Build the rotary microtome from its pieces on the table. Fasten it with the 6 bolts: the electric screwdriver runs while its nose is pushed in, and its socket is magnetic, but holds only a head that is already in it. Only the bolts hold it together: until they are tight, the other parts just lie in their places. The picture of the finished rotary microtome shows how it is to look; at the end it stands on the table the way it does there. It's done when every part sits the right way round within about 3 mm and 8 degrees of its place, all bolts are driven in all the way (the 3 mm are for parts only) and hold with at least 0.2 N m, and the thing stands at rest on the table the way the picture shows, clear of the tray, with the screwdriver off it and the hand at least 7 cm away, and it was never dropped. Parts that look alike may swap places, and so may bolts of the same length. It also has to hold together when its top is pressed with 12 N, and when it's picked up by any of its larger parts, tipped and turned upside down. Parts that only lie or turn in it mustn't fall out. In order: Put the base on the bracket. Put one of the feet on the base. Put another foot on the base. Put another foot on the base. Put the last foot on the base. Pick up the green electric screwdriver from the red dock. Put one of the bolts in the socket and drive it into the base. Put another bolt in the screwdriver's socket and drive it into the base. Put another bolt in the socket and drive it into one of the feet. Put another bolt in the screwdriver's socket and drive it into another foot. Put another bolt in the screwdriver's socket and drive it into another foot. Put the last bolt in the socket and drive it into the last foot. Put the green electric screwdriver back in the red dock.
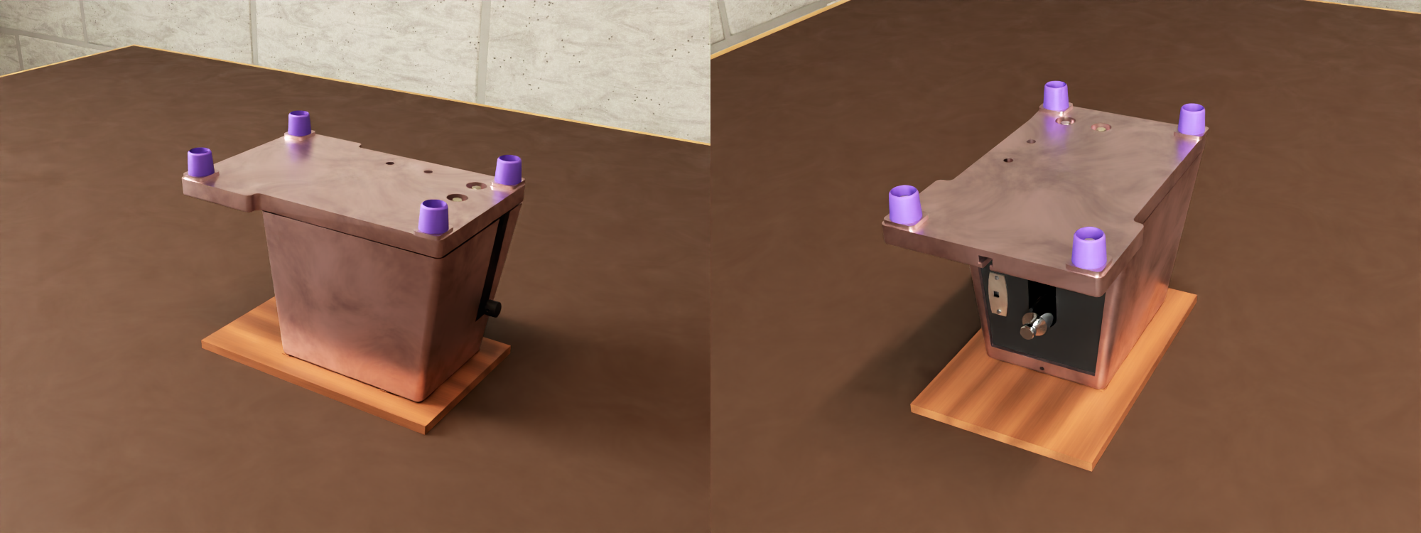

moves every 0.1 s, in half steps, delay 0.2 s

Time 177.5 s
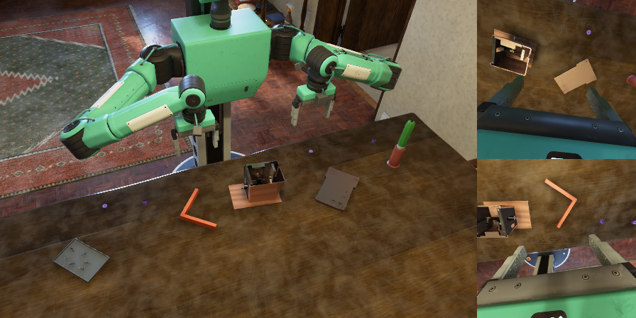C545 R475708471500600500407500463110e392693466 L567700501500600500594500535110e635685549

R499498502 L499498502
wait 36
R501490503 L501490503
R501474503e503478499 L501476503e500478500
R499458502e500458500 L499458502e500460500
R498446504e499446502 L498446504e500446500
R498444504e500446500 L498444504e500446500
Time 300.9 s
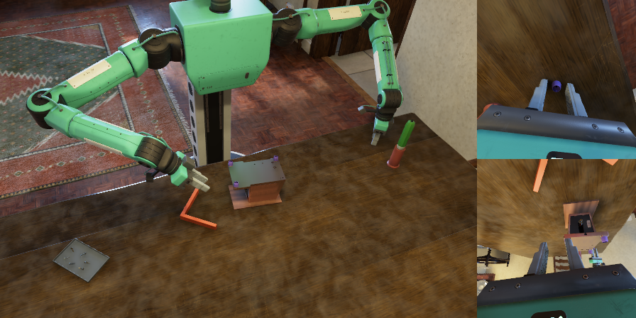C545 R481731454568573507478512597030e361685490 L652772557499600500532500595033e644671637

R404512454482482521500
R404514454484480521500 L499498502498500499495
R404514454486480522500 L499498502498500499495
R402516455487480520500 L499498502500500500504
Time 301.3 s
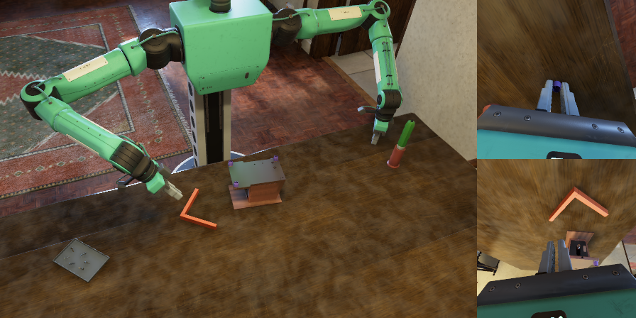C545 R460734444556582505463519591007e355681496 L652773557500600500532500595015e644671637

R403518456487480520500e492486508 L497498501
R402520453487480520500
R405520452487478520500
R405522457489478521500
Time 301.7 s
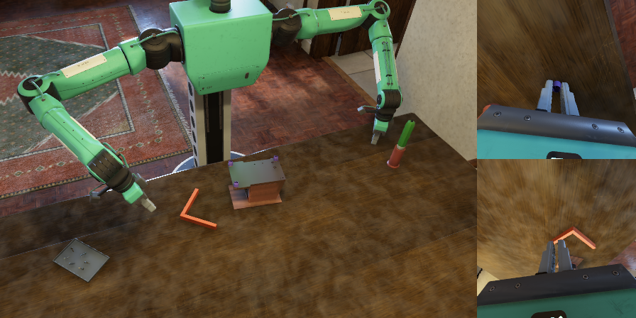C545 R443737436545589505449521583007e353679499 L652773557500600500532500595015e644671637

R407524458490478524500
R408524456490478522500
R410526457490478522500
R409530458492478523500
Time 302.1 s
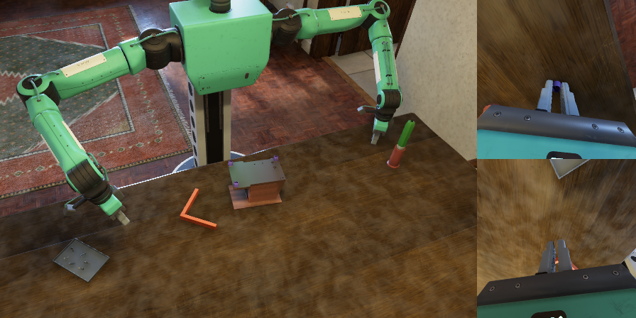C545 R421742425528596503432518571007e352678499 L652772557500600500532500595015e644671637

R411532459492478523500
R411532459495478522500
R413532460496478520500
R416534464497480518500
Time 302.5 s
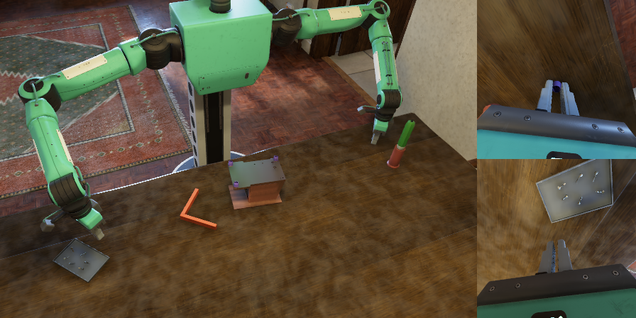C545 R402749416513599501419510558007e354680497 L652772557500600500532500595015e644671637

R432530471496486514500e513504486
R452520479498492510500
R475510487498496506500
R491504496
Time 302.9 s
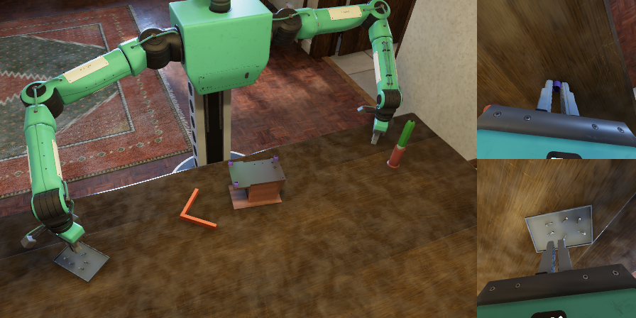C545 R386755409502600501412501547007e356681495 L652772556500600500532500595015e644671637

hold
R499498502
hold
hold
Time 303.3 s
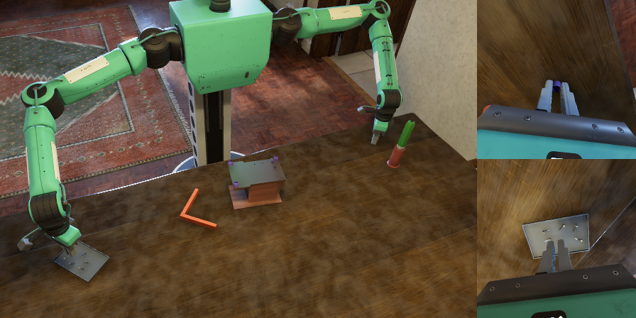C545 R384756408500600500411500546007e357681494 L652772557500600500532500595015e644670636

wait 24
L497494501
L496488500e498506506
Re502500496 L484476491500504500500
L470464478500508500500
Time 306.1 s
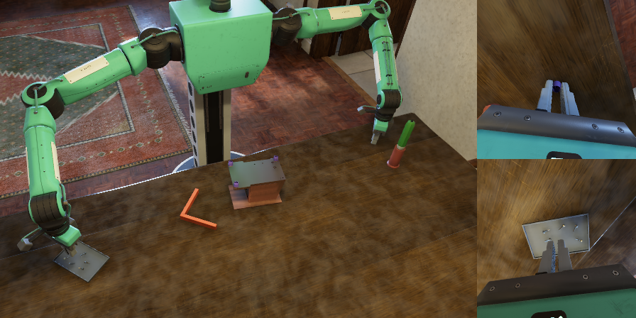C545 R384756408500600500411500546007e357681494 L652772557500600500532500595015e644670637

L453454462500514500500
R499500502 L438456451499520502500
L429458443499526502500
L427462442500528500500
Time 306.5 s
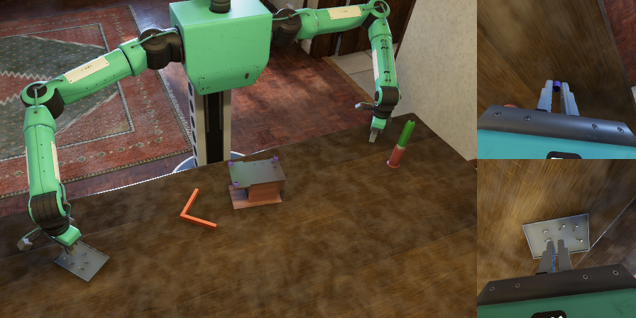C545 R384756408500600500411500547007e356681494 L648767553500600500535500594015e644671636

L423462441500530500500e516516442
L421462440500530500500
L420462439500530500500
L417466440500530500500e513516419
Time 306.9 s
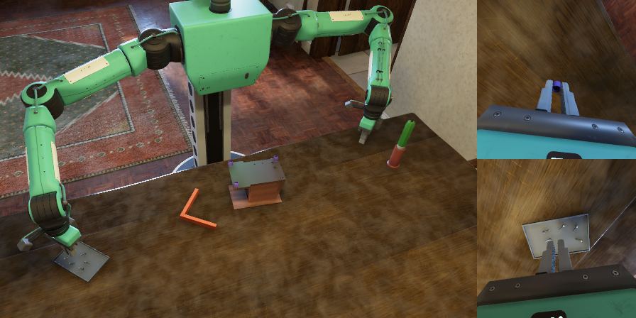C545 R384756408500600500411500546007e357681494 L633759542500600500552500585015e647674628

L418466438500530500500
L416464438499532502500
L418468438499532502500
L421470442500530500500
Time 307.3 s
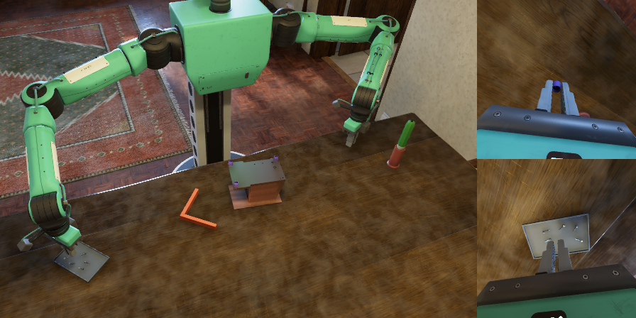C545 R384757408500600500411500546007e357681494 L617751529500600500569500572015e649677611

L421470442500530500500e492506397
L420470439499530502500
L418472438499530502500
L415476439500530500500
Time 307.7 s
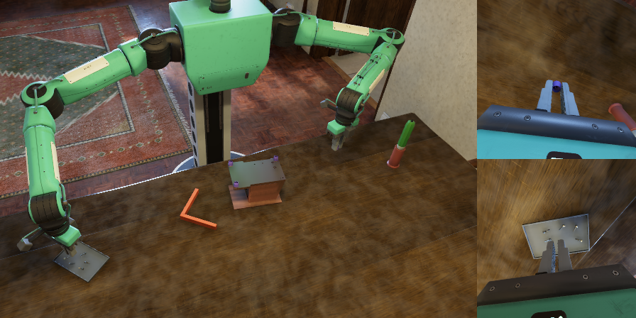C545 R384756408500600500411500546007e356681494 L600745516500600500584500555015e649680591

L415476439498530499500e467498390
L420474439498530499500
L419472436499530502500
L417474436499530502500
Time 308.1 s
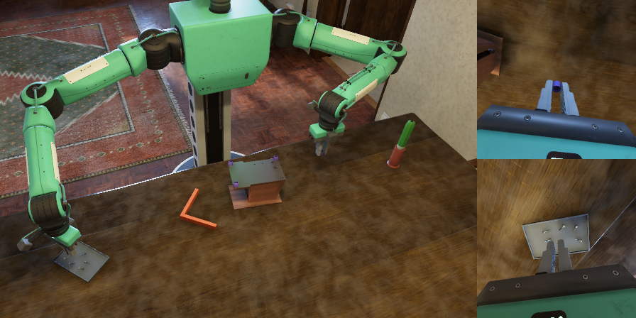C545 R384756408500600500411500546007e356681494 L583739503500600500594500535015e644681569

L419480436500530500500
L420486437500530500500
L425496441499526502500e439496419
L431504448497520501500
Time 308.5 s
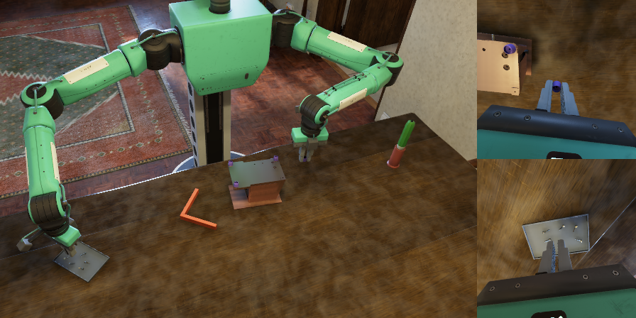C545 R384757408500600500411500546007e356681494 L566734489500600500599500514015e634680548

L449512463497514501500
L466520477498510499500
L485518489
L494512498
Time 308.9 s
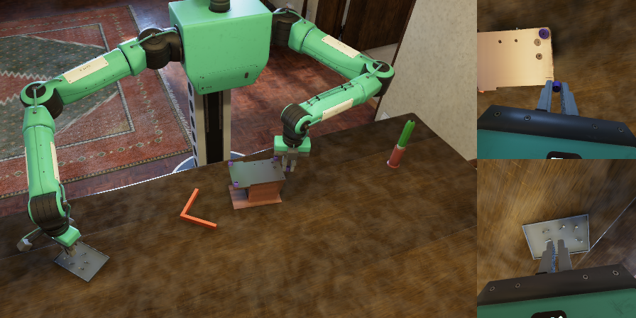C545 R384757408500600500411500546007e356681494 L550734477500600500600500497015e622680534

L498506504499500502500
L500502504
hold
hold
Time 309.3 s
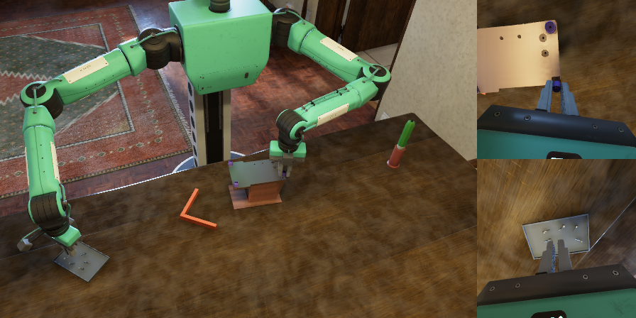C545 R384757408500600500411500546007e356681494 L547738474500600500600500494015e620682532

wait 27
L501502503
L499508502
L499512502
L501512503
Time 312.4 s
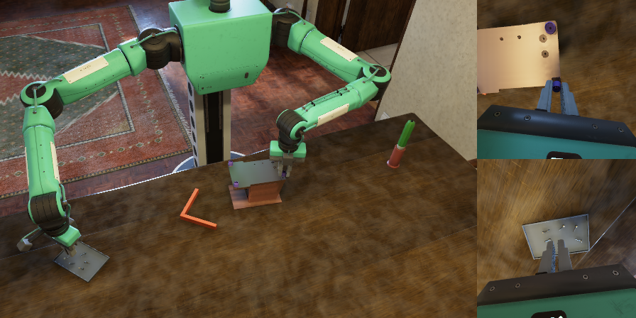C545 R384757408500600500411500546007e356681494 L547738475499600500600501494015e620682532

L503510503
L501508503
L501502503500500500515
hold
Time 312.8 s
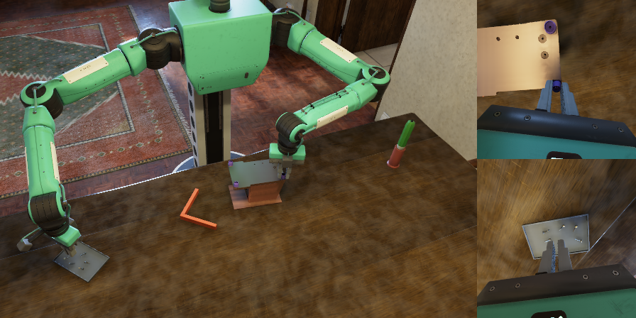C545 R384757408500600500411500546007e356681494 L547740474499600500600501494015e620683532

hold
hold
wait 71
L501494503
L501488503
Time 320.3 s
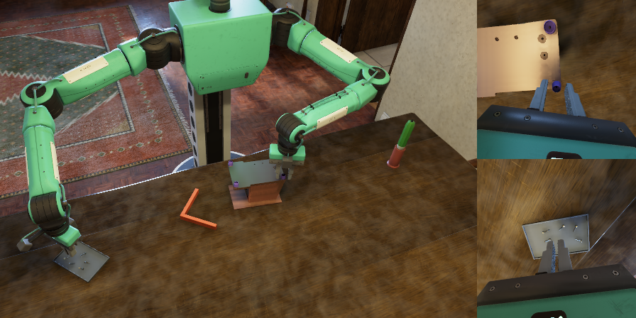C545 R384757408500600500411500546007e356681494 L547741475499600500600501494030e620684532

L510476507500504500500
L520466513500510500500
L541456520500520500500
L561450524500532500500
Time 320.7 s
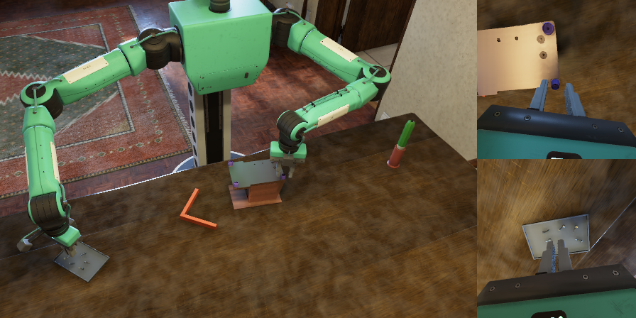C545 R384757408500600500411500546007e356681494 L548738475500600500600500492030e620682532

L578452531500544500500
L583458540500550500500e551470563
Re504508495 L586460544500554500500
L588460543500558500500
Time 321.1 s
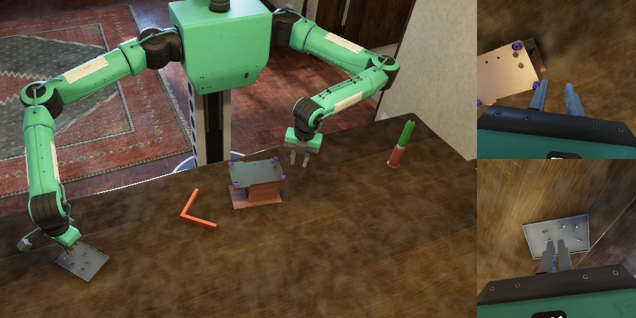C545 R384757408500600500411500546007e356681494 L561729480499600500594501467030e629678541

L593462542500560500500
L593460542501558498524
L590464543501558498500e535480576
L589466541500558500500
